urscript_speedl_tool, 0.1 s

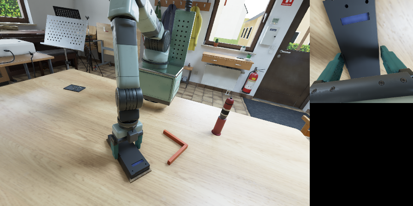R -56 431 385, 0 100 0, 81 0 59, 84. Camera 458, 6 49 87, 99 -12 0

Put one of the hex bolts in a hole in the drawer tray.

speedl(in_tool([0.006, -0.001, -0.088, 0.00, 0.00, 0.00]), a=5)
rq_move(27)
